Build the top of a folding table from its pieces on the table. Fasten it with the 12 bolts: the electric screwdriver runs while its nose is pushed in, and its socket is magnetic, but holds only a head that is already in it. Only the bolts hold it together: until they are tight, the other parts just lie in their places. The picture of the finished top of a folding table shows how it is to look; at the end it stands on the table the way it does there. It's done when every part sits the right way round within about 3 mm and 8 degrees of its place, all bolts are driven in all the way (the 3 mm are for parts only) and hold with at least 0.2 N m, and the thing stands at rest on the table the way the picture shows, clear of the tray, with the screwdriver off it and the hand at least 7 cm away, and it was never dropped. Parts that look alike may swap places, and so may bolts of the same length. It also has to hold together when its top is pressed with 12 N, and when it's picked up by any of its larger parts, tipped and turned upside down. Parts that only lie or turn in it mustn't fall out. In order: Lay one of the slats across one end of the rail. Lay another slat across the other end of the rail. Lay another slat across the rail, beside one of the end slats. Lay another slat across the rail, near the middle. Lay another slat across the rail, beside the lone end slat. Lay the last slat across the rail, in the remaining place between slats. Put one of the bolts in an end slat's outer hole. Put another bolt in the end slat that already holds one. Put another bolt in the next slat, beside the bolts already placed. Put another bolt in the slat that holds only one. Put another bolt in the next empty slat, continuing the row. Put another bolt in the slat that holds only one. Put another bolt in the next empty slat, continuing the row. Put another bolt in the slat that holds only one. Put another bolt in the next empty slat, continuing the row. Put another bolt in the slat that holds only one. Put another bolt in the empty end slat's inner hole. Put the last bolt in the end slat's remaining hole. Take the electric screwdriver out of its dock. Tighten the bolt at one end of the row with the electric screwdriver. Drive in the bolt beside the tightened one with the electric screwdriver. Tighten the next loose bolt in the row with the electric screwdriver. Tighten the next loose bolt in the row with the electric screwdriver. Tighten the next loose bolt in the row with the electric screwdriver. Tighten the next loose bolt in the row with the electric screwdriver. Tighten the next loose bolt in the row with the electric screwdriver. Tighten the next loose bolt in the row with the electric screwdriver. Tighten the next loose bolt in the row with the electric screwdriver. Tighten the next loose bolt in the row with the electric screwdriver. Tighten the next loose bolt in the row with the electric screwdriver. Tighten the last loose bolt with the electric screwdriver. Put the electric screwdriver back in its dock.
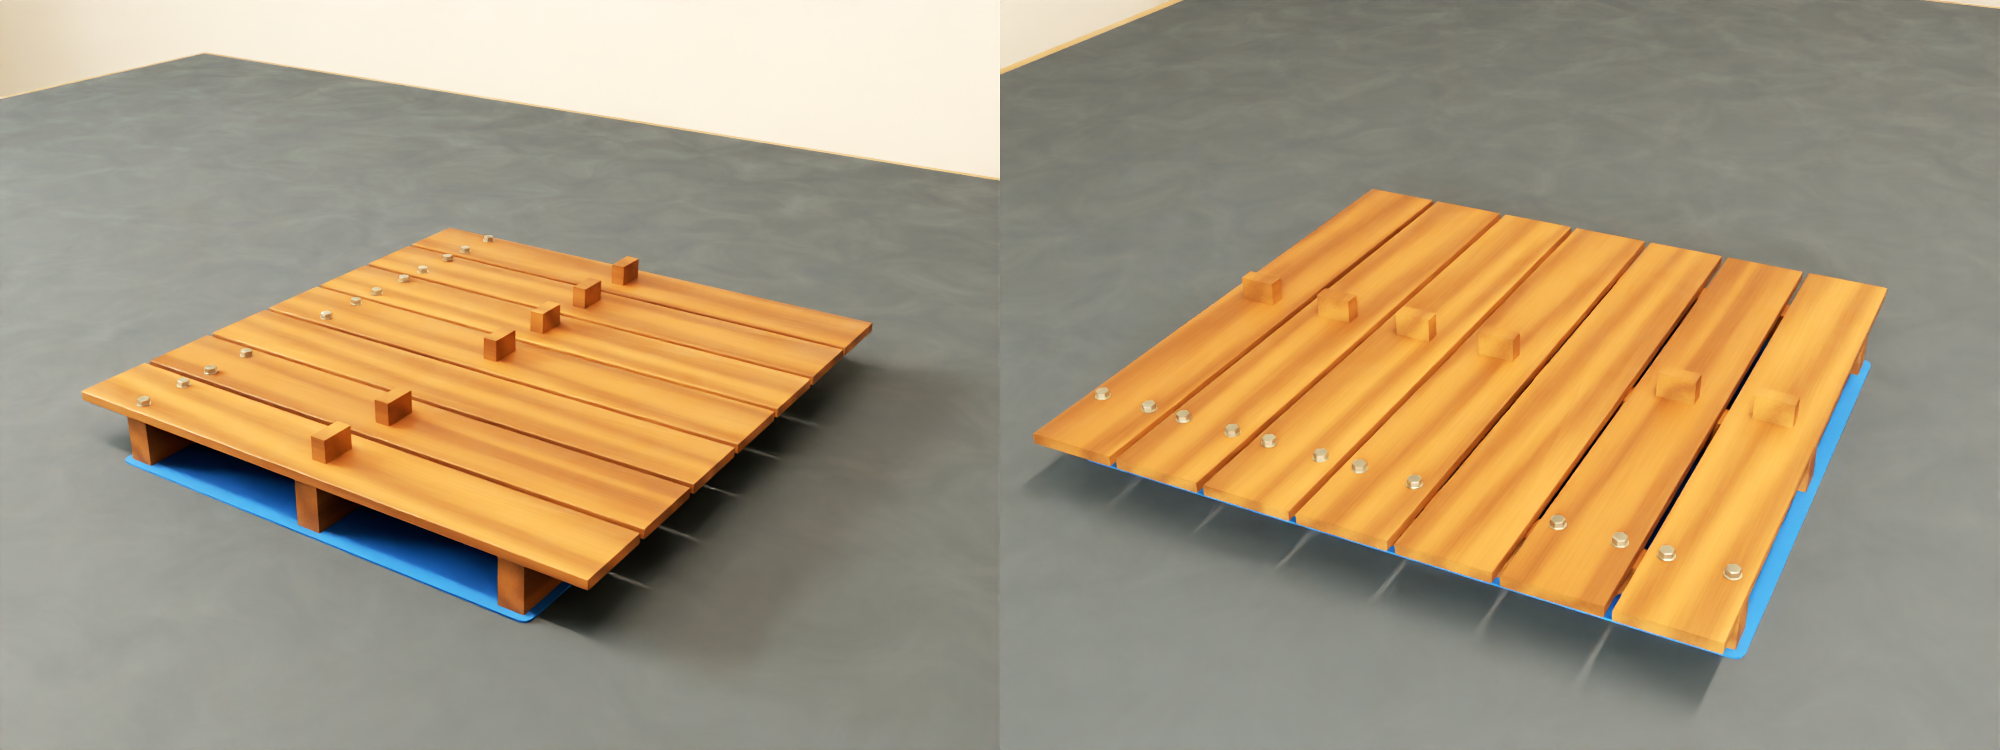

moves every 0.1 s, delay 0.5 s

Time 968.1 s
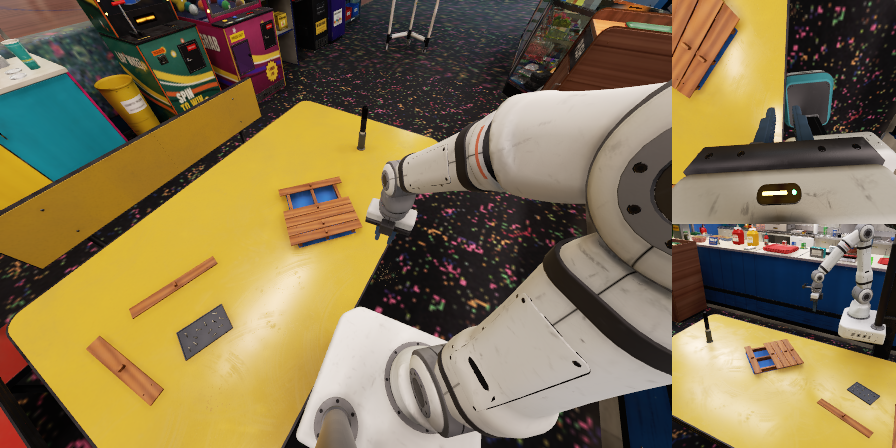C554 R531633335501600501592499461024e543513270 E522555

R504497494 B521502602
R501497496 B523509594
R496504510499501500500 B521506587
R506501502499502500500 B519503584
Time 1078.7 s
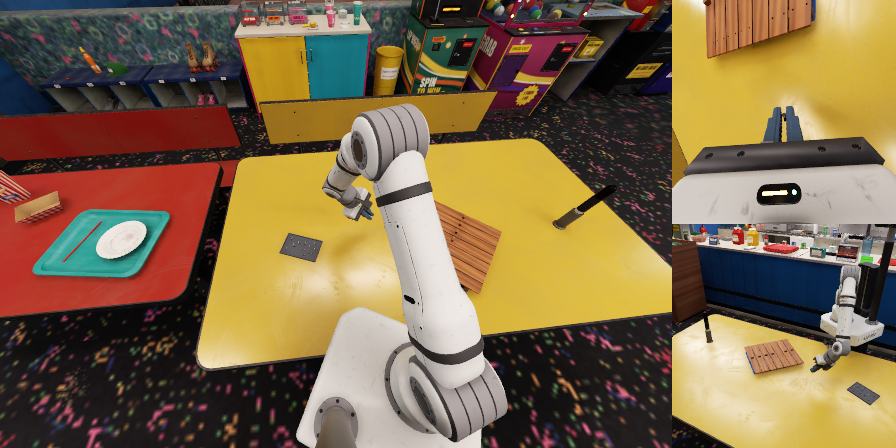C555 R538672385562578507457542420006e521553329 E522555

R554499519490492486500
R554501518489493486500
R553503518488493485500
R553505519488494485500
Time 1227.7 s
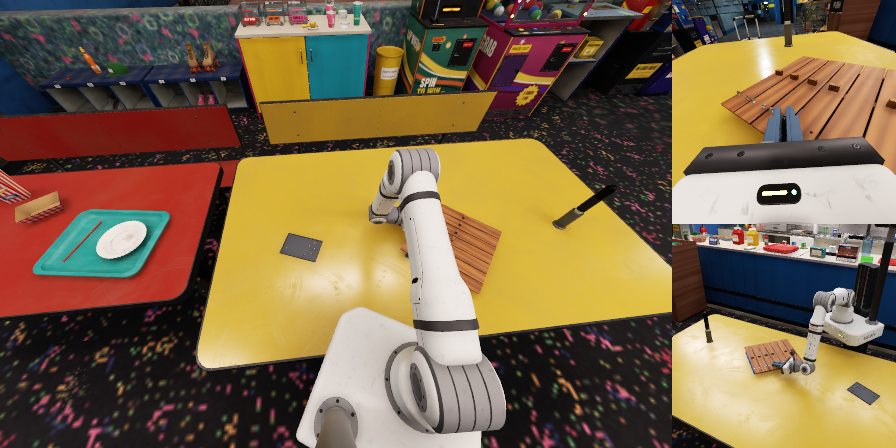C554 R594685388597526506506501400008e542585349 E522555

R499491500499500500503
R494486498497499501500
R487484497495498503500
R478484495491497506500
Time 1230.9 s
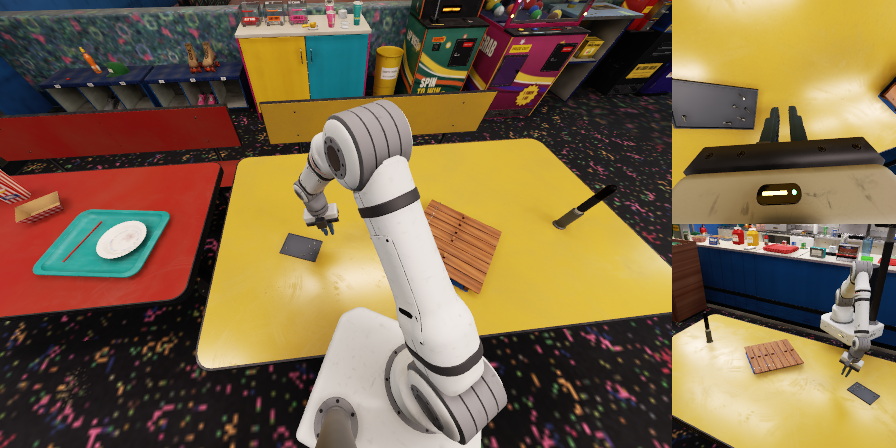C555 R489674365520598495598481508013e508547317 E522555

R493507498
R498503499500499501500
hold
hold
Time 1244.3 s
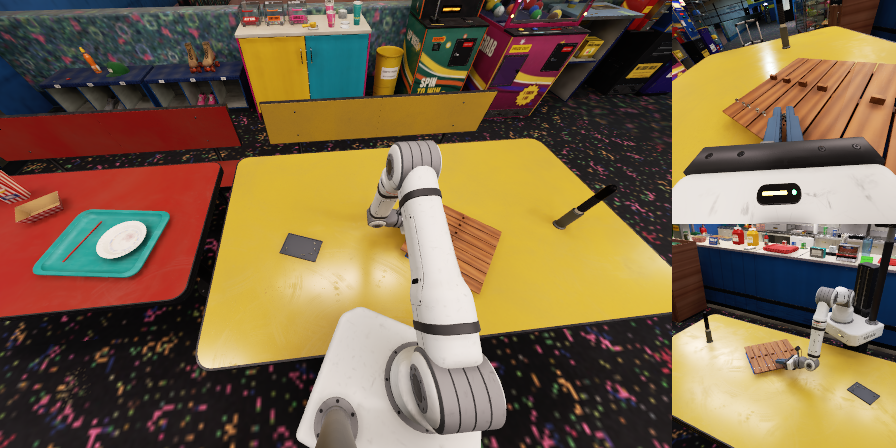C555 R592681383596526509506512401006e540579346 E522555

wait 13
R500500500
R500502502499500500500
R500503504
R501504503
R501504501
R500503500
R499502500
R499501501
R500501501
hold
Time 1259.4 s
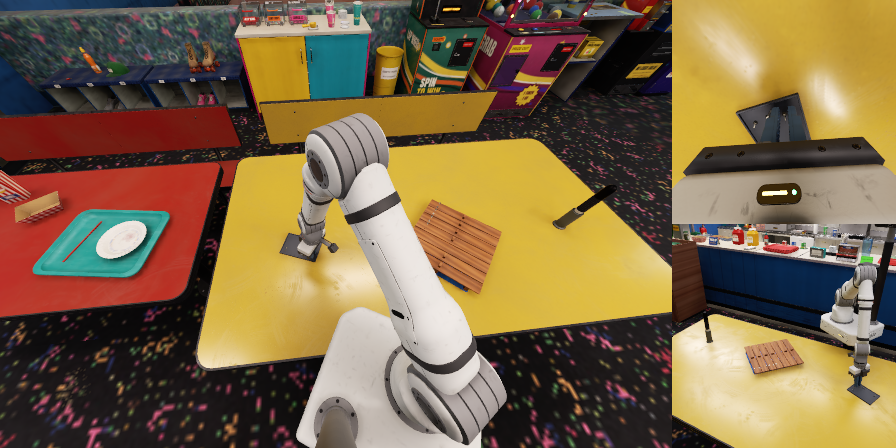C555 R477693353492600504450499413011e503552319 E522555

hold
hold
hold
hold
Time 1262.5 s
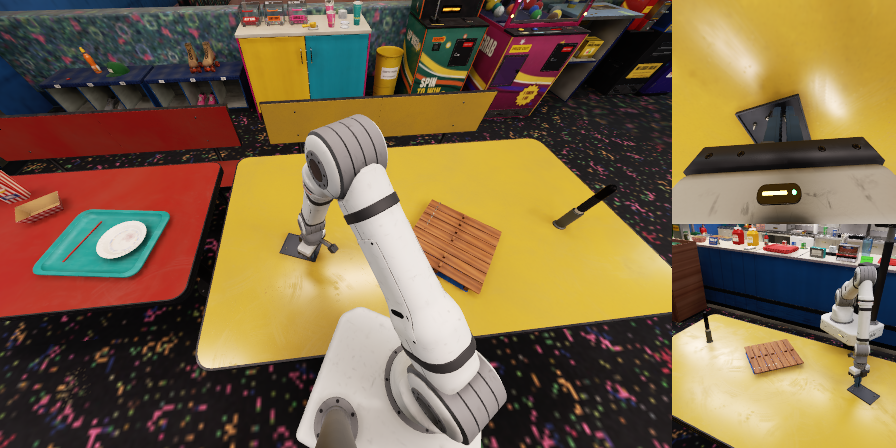C555 R477692353492600504450499413006e503551318 E522555

R542483510500495485500
R548484511500494482500
R550486511500494481500
R550489511500494481500
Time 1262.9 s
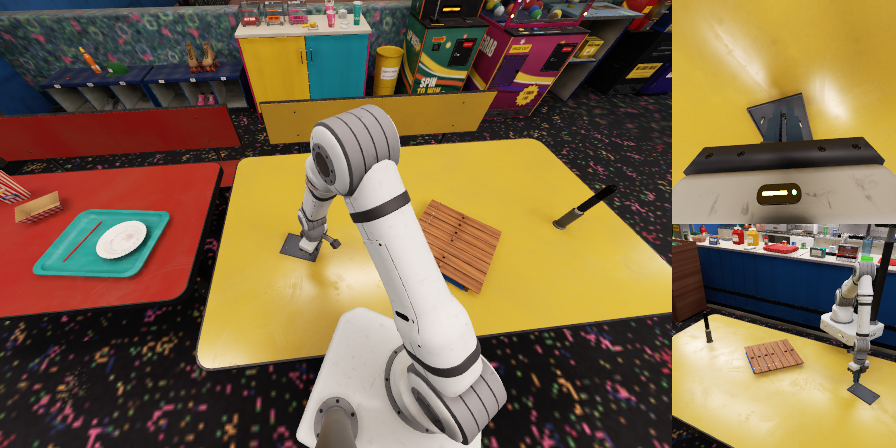C554 R482684354499600504452503412006e506546315 E522555

R550491510500494482500
R550492510499494482500
R550493511499494482500
R550493511498495481500
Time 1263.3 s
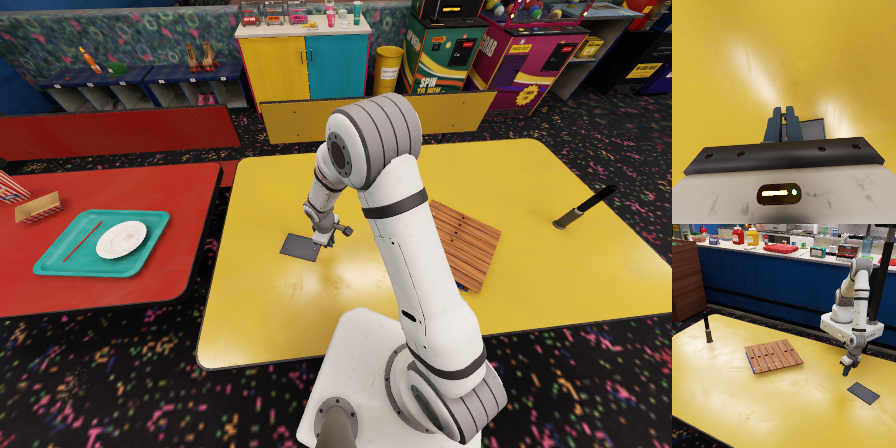C554 R500678358521598505461513409006e511542315 E522555

R551494511498495481500
R551494512497495481500
R550496512497495481500
R549497513497495481500
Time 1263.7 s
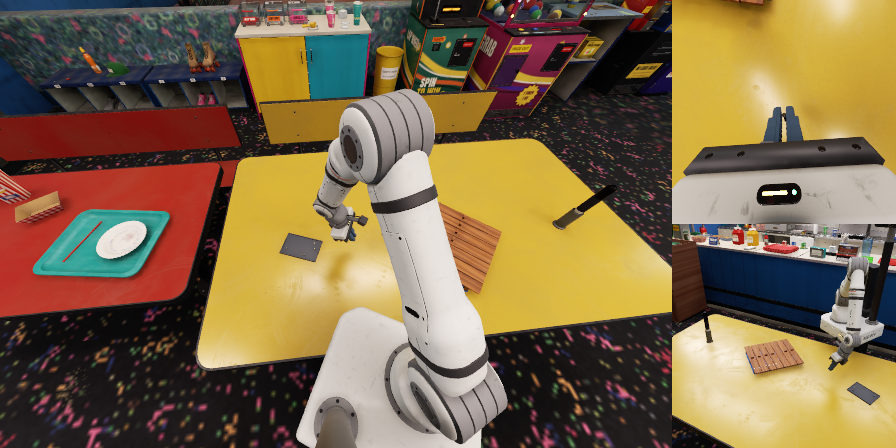C554 R520675362543590507473520406006e515543318 E522555

R548499512497495482500
R547499511496496482500
R548500510496497482500
R549501510496497482500
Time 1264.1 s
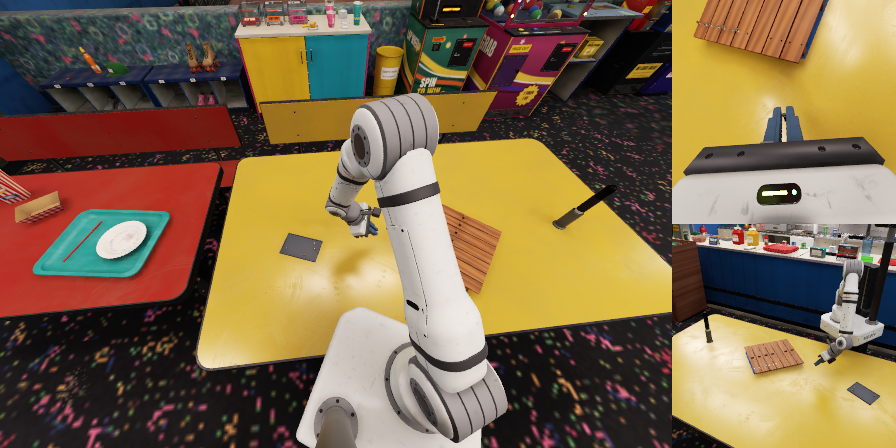C555 R540673367565576507485521403006e519547323 E522555

R551503511496496482500
R551504511495497482500
R547507510495498483500
R541510508496498485500
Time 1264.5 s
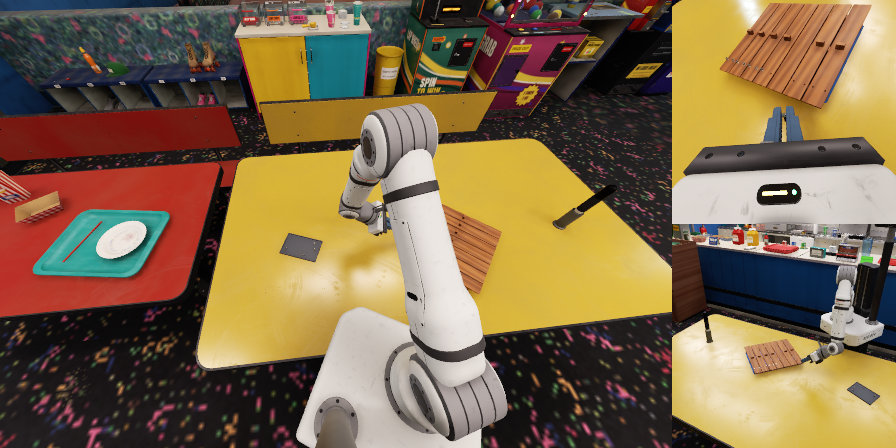C555 R559672372581558507496519402006e524555331 E522555

R529512505497498488500
R518513503498499493500
R508512502499500497500
R502509500
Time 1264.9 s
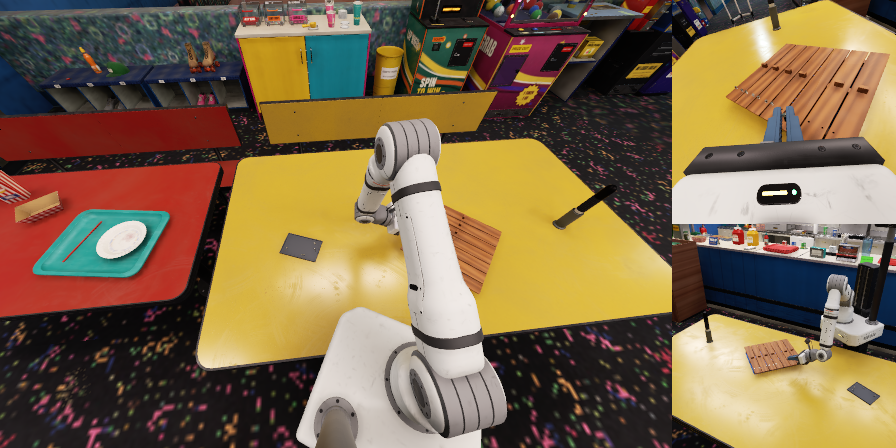C555 R580674376593537508503512401006e532566340 E522555

R500506499
hold
R500502500
hold
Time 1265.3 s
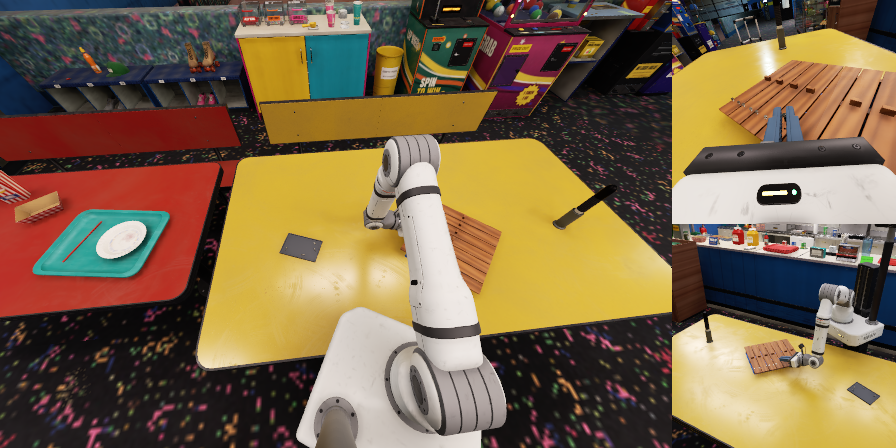C555 R588680378596527508506509401006e537576345 E522555

hold
hold
hold
hold
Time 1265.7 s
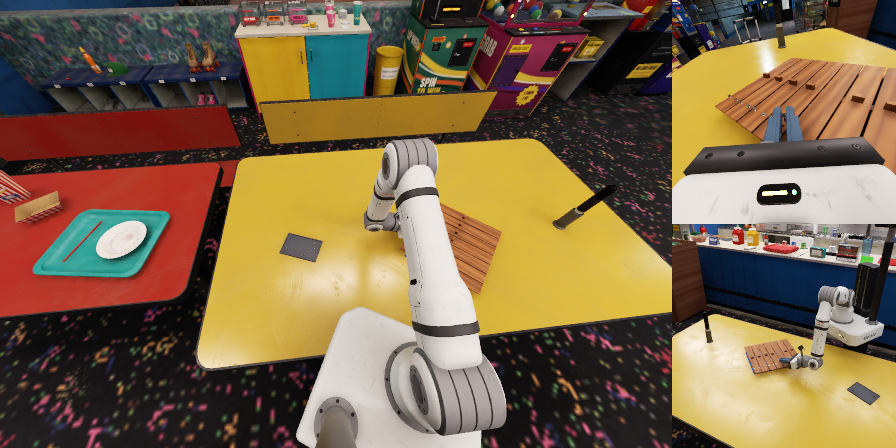C555 R588681378596526508506509401006e537578346 E522555

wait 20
R500500501500499499500
R499502502
R499503503
R499504502
R500503500
R500503499
R500502500
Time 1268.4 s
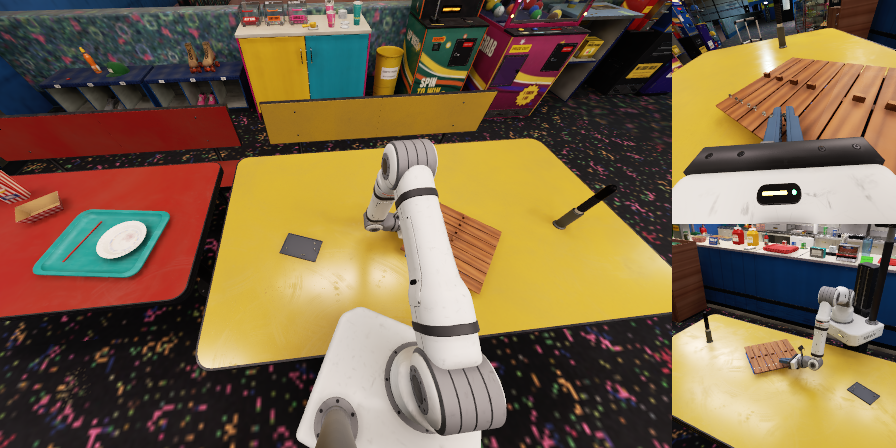C555 R588682379596526509507509401006e537578346 E522555

hold
R500500501501500500500
R499500500
R499501499
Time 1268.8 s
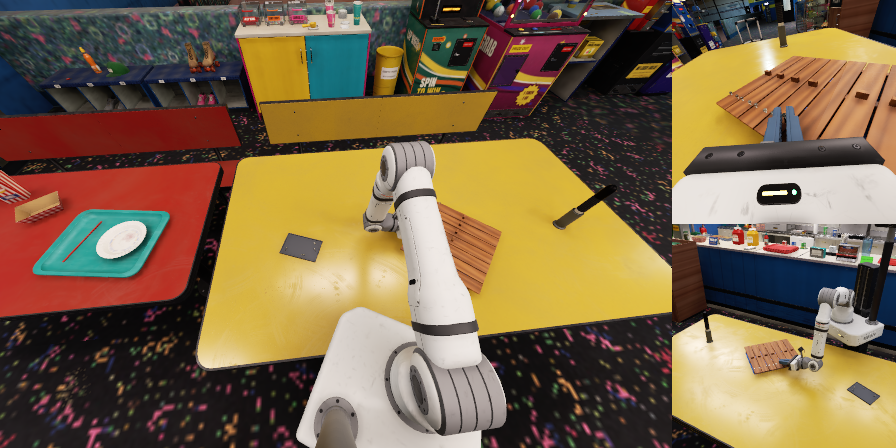C555 R588683379596526509507509401006e536580346 E522555

hold
R500501499
hold
R501500499
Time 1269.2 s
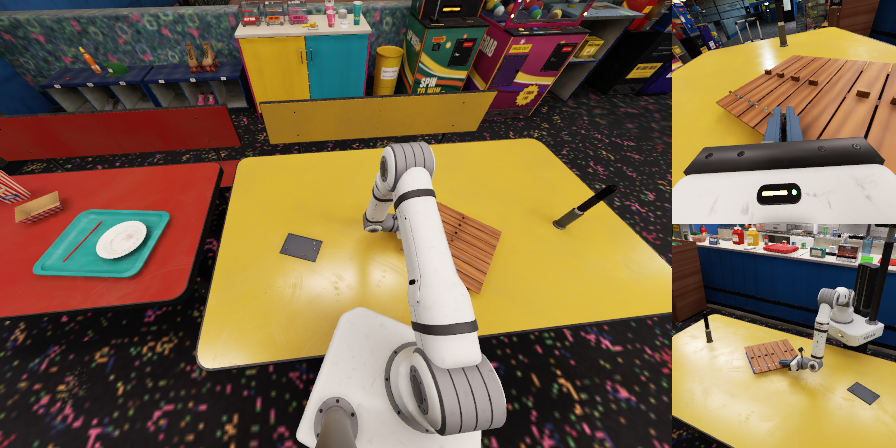C555 R588684379596526509507509401006e536580347 E522555

hold
R501500499
hold
R502500500
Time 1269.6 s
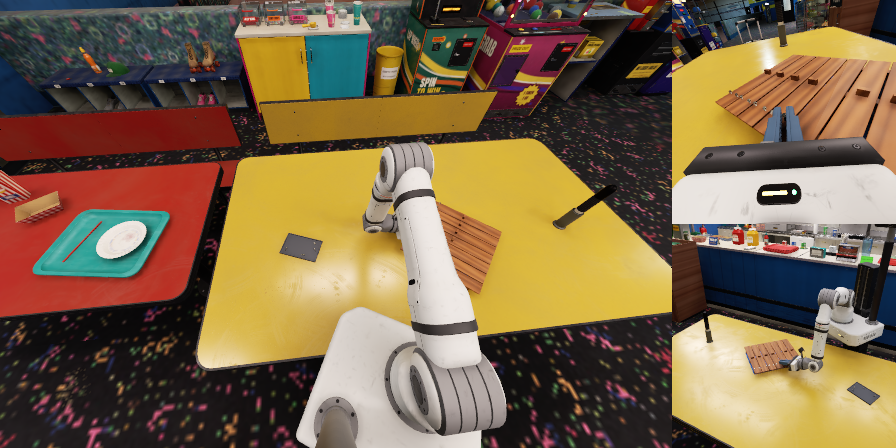C555 R588684379596526509507509401006e536581347 E522555

hold
R501501500
R500501500
R500502499
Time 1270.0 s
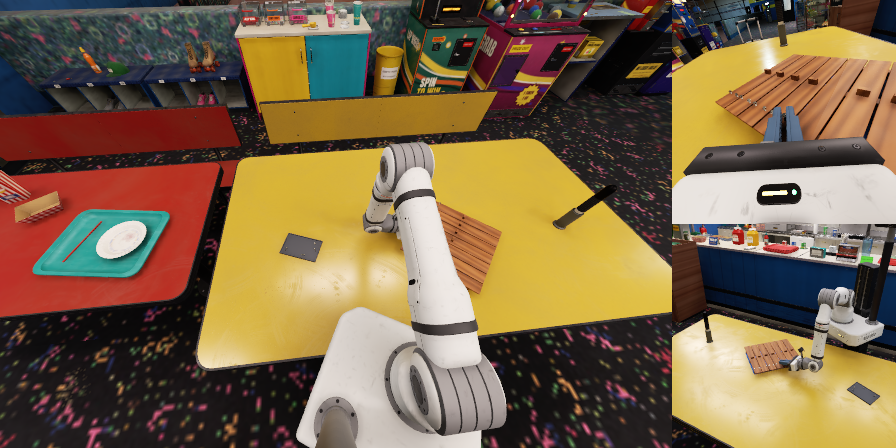C555 R588684379596526509507510401006e536580347 E522555

hold
R500501500
R500501500
R500501500
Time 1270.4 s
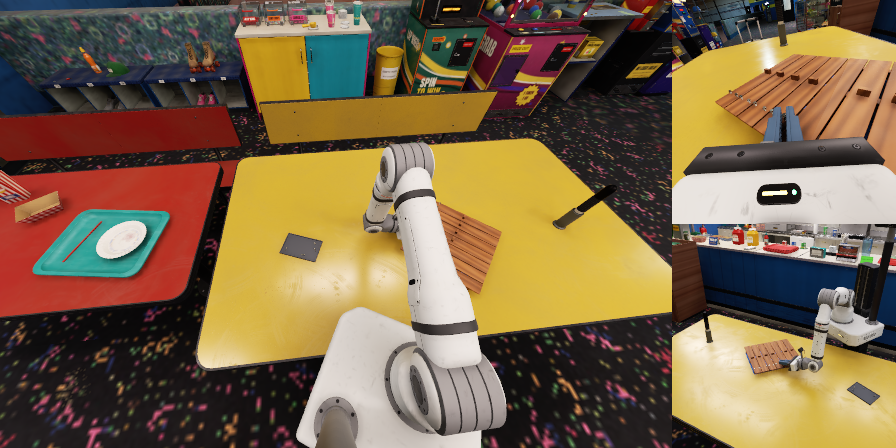C555 R588684379596526509507509401006e537581347 E522555

hold
hold
hold
hold
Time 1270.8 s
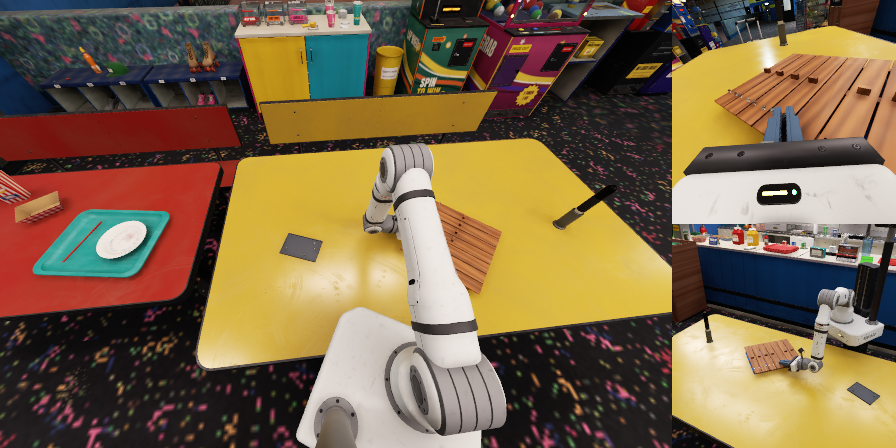C554 R588685379596525509507509401006e536581347 E522555

hold
hold
hold
hold
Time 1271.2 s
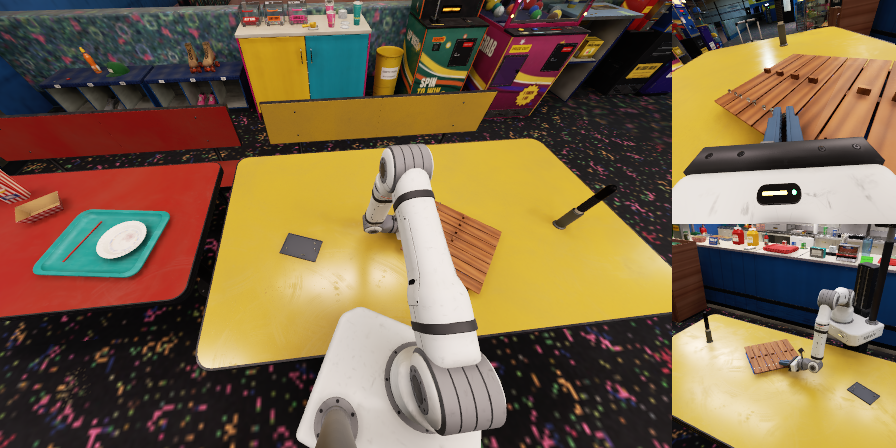C554 R588685379596525509507509401006e536582347 E522555

hold
hold
hold
hold
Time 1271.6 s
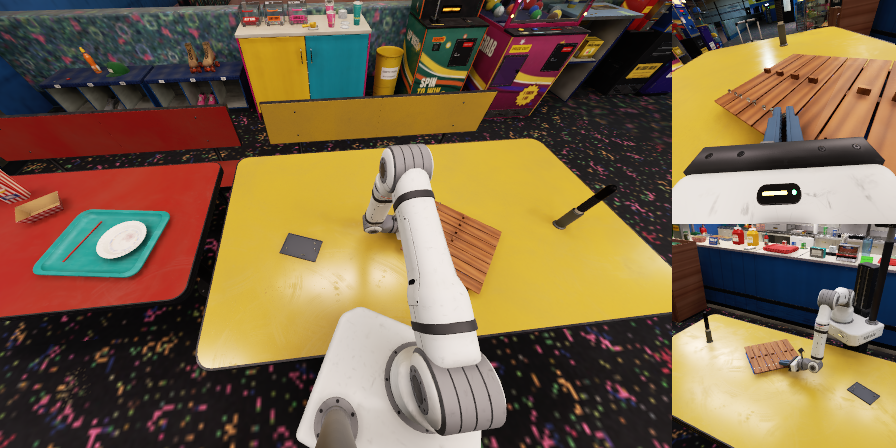C554 R588685379596525509507509401006e536582347 E522555

hold
hold
hold
hold
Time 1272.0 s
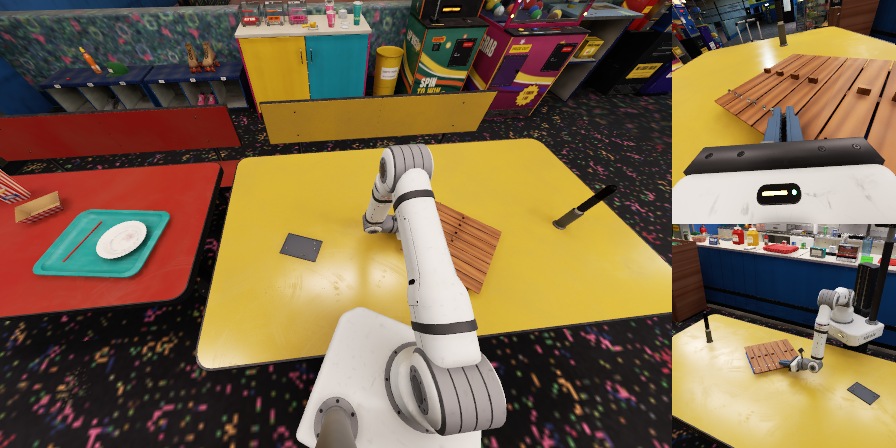C554 R588685379596525509507509401006e536582347 E522555

hold
R500501500500500500515
R500501500500500500505
hold
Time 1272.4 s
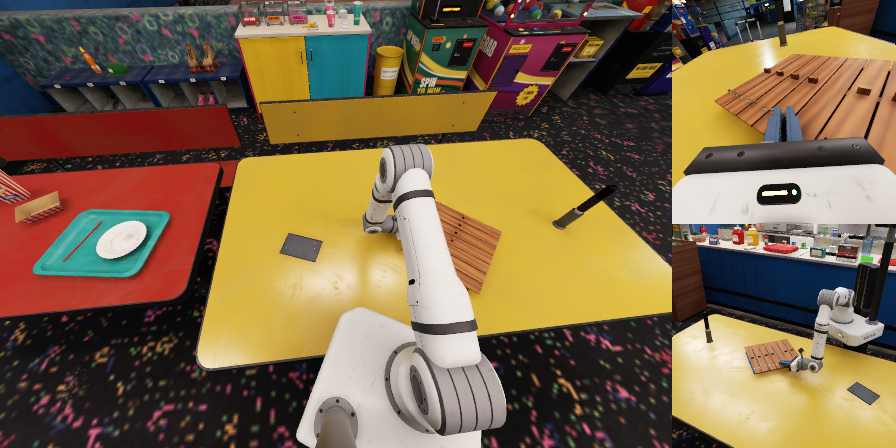C554 R588685379596525509507509401006e536582347 E522555

hold
hold
hold
R500499500
R500494499
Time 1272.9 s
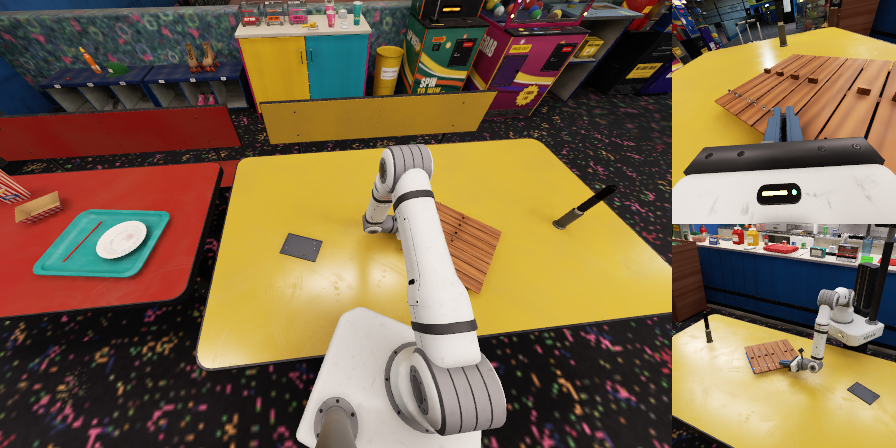C555 R588685379596525509507509401011e536582347 E522555

R498488499499500501500
R492484498496499503500
R484483497492498505500
R473485496486496507500
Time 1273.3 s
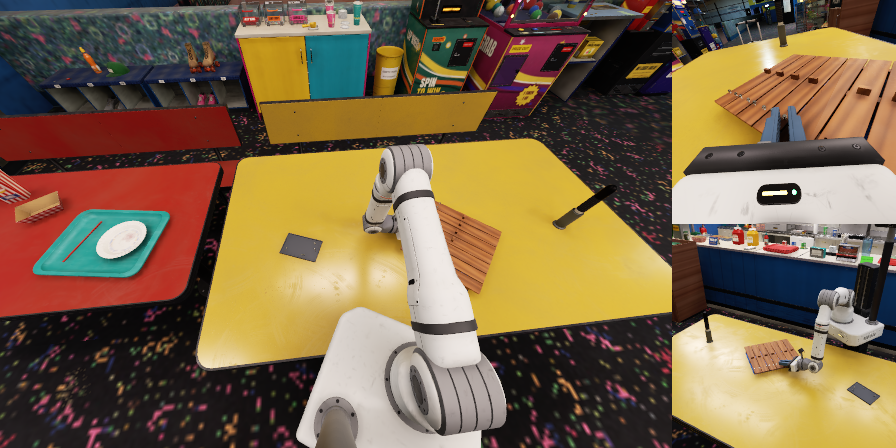C554 R588685379596525509507509401011e536582347 E522555

R465488494482495510500
R460490493480493512500
R458492492480492512500
R458494492480491512500
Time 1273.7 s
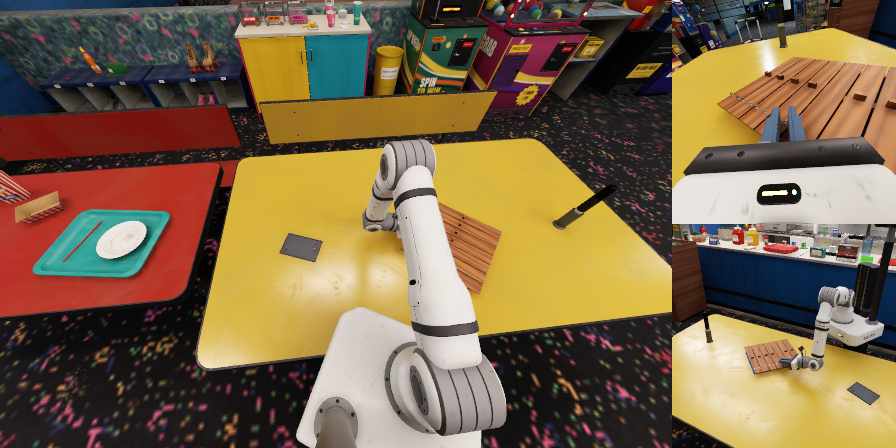C555 R586680378596528509508506400011e535574344 E522555

R458496492480490513500
R458496492480489513500
R457497492481488513500
R457498493482488513500
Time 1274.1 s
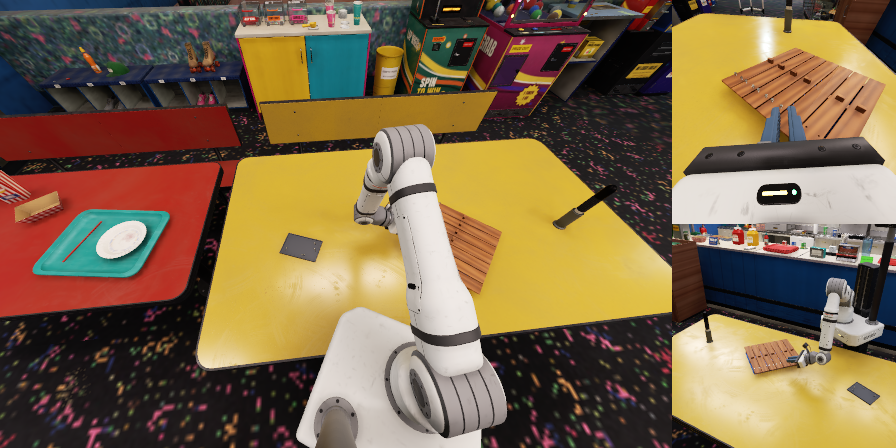C555 R571675376590543508517482403011e527563337 E522555

R457498492483487514500
R457497491483486514500
R456498490483485514500
R457500491484484514500
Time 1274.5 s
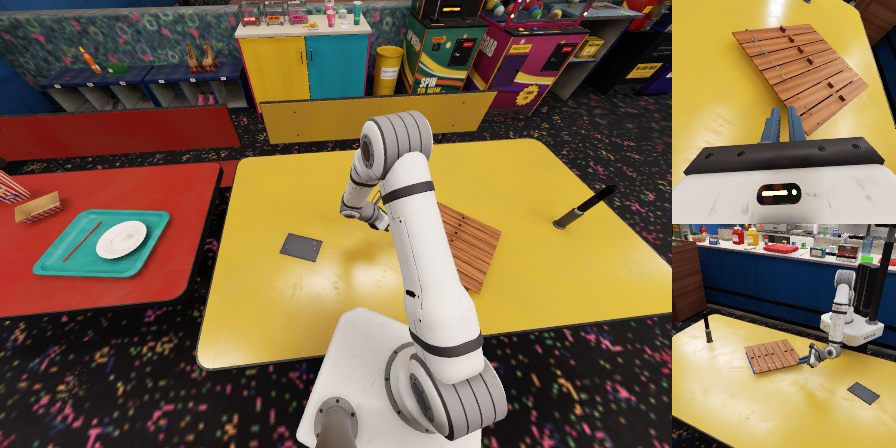C554 R554672373580560506536461415011e521554330 E522555

R458502492485484514500
R459502493487483514500
R458502493488483515500
R459502493488482515500
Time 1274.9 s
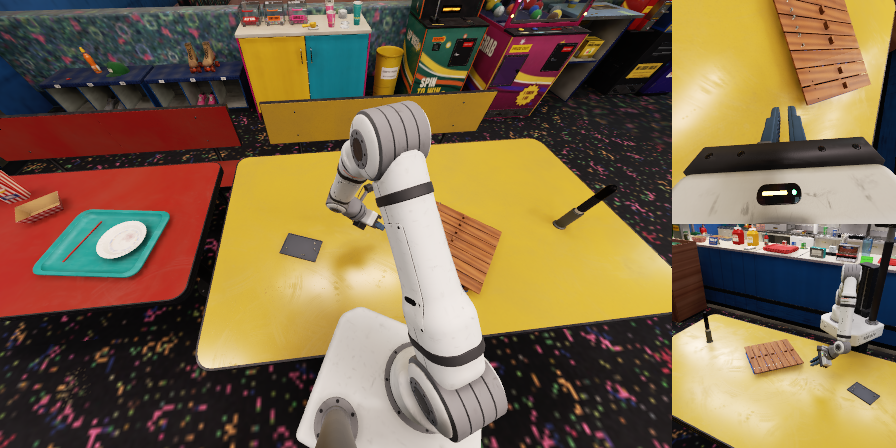C554 R536671370565576504560452436011e517548323 E522555

R459502493489482515500
R458503492490482515500
R457504491491481515500
R457507491492480515500
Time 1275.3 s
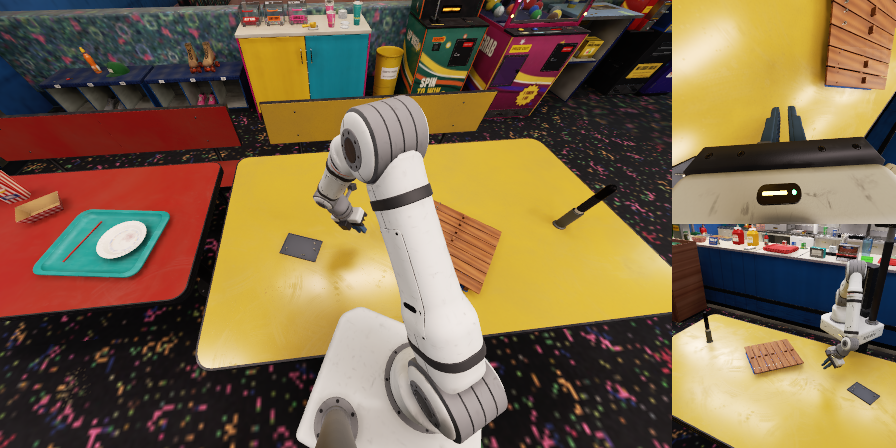C555 R519672366549587501581455463011e514545319 E522555

R457509492493480515500
R458511493494481515500
R463513493495483514500
R472513494497487511500
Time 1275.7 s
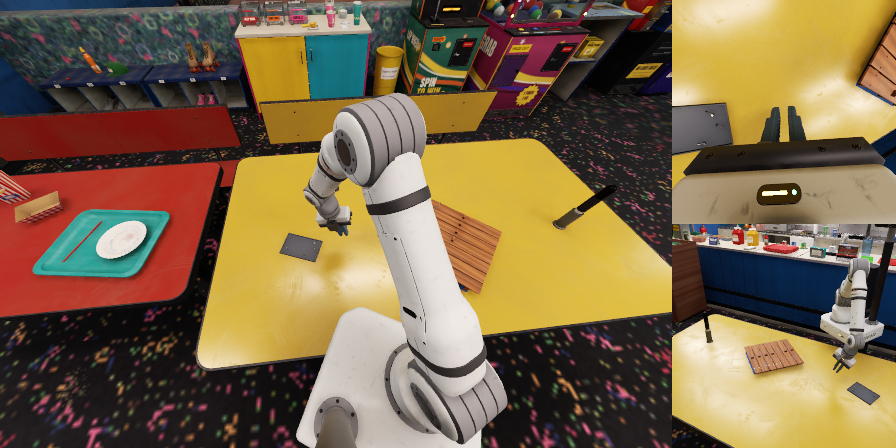C555 R502672363530595498595470492011e511544316 E522555

R482511496498491508500
R491508498
R497505499
R500502500500500501500
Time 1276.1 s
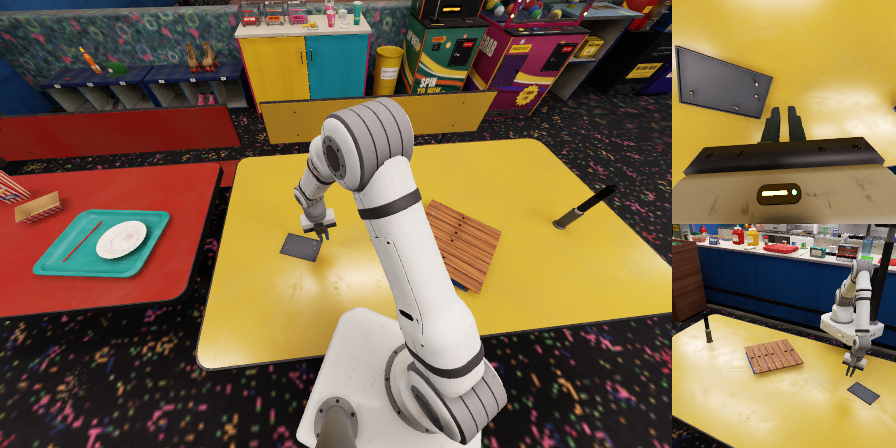C554 R485676360511599495597490522011e507546316 E522555

hold
R501500500
hold
hold
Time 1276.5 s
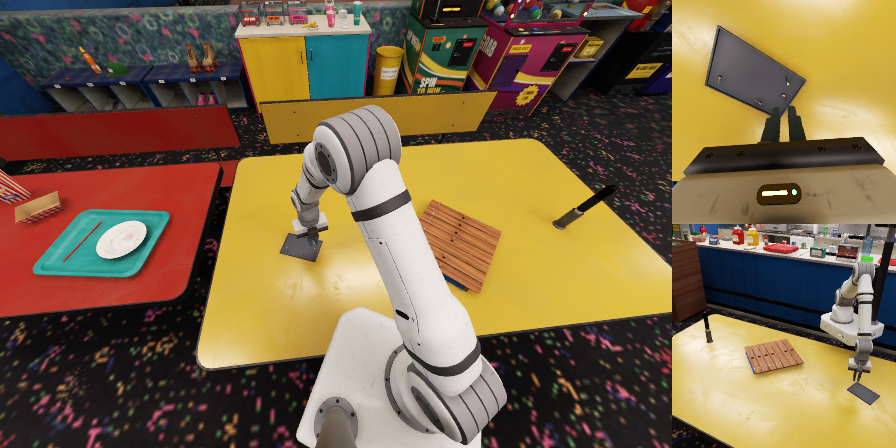C555 R478680359503600493595500532011e505548317 E522555

hold
R500500500
hold
hold
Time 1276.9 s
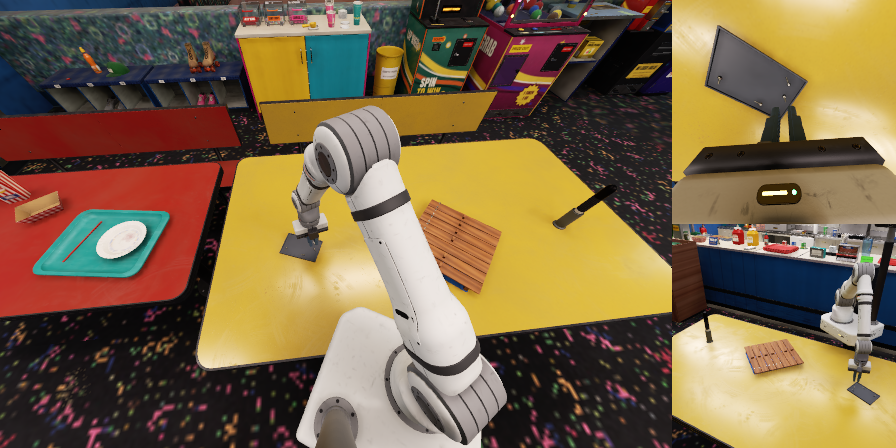C555 R478681359502600493595501532011e506548317 E522555

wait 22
R500500500
R500503501
R500507502
R499514503
R499519505500501500500
R499519504
R500514503500501500500
R500509501
R500507500
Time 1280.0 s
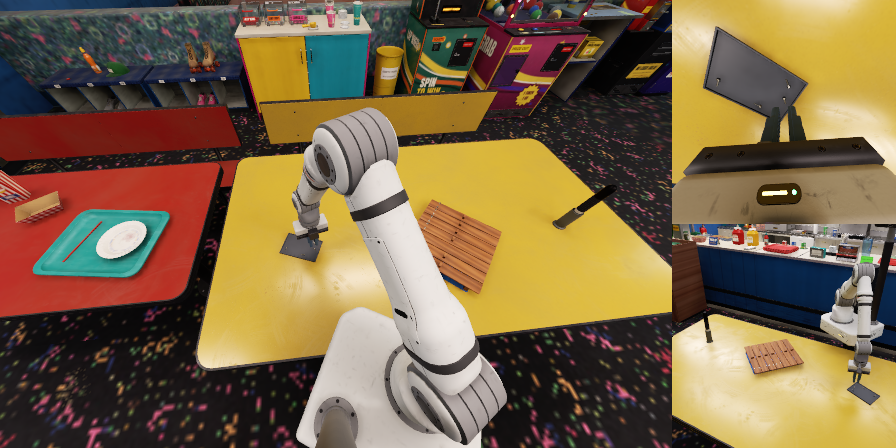C554 R478684360502600493595501532011e505551319 E522555

R499506500
R499504500
R500504500
R500504500
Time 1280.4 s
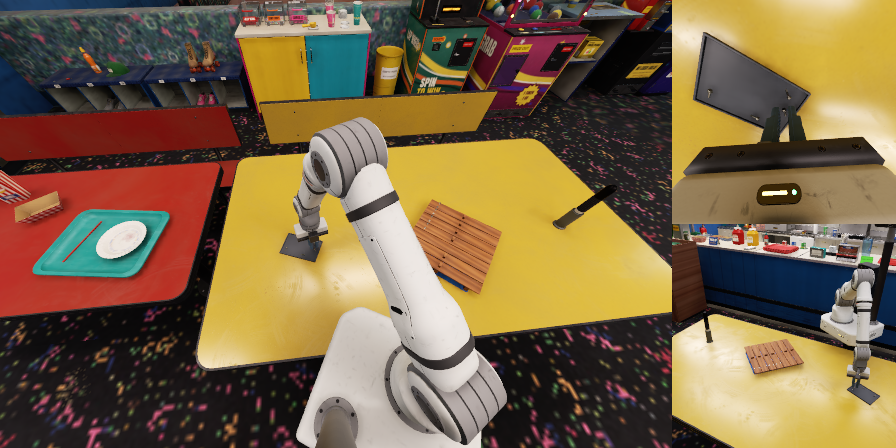C554 R478690361502600493595500531011e503555322 E522555

R500503500
R500503500
hold
R500502499500500500489
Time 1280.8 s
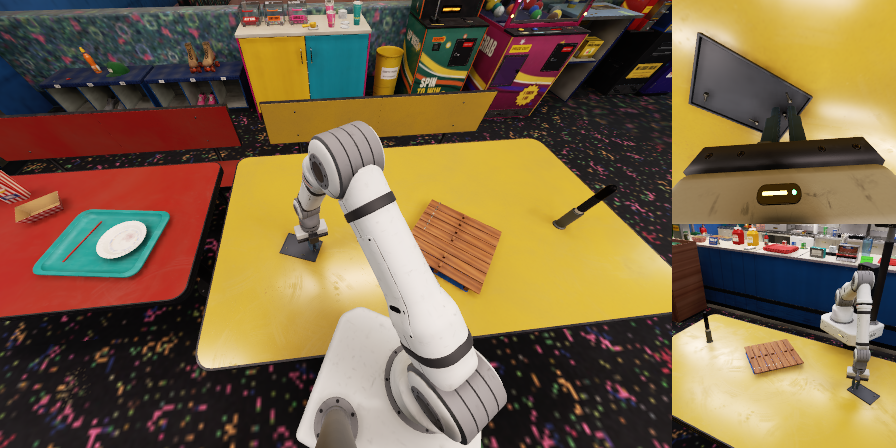C555 R478692361502600493595500531011e503557323 E522555

hold
hold
hold
hold
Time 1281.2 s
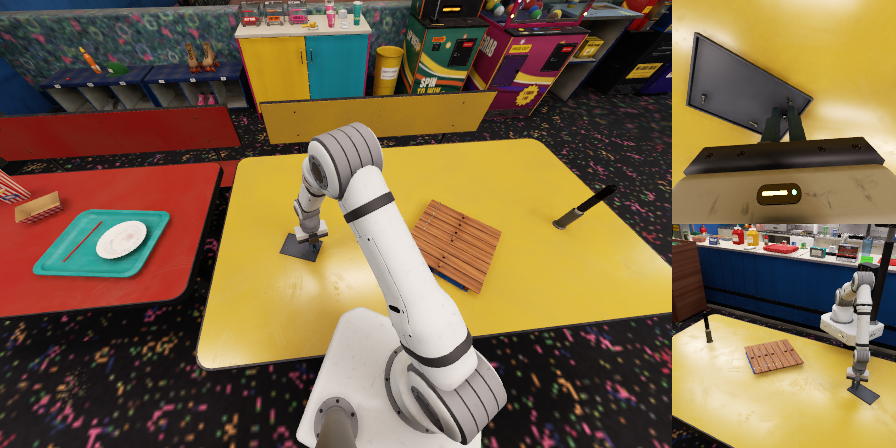C554 R478693361502600493595500531011e502558324 E522555

hold
hold
hold
hold
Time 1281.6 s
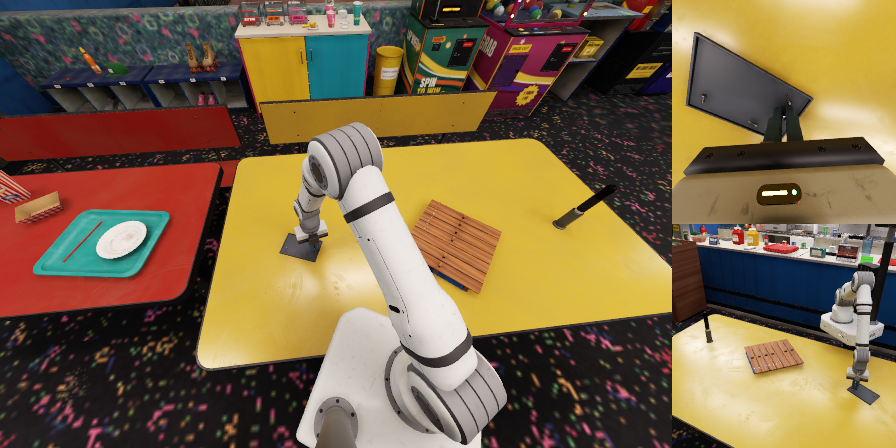C554 R478693361502600493595500531006e502557323 E522555

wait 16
R500501499
R500499499
R501492500
R503485501500501499500
R509480501501505496500
R517480501502509493500
R528481501503514489500
R537483502504519486500
R542486502506521483500
R543488502508521483500
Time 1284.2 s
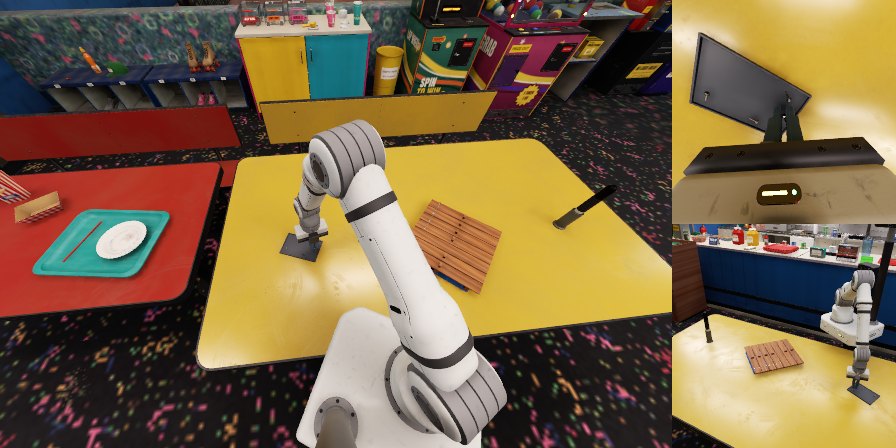C555 R479689361503600493595499530006e504554321 E522555

R543490502509521483500
R543491502510522483500
R544492502512521483500
R545493502513521483500
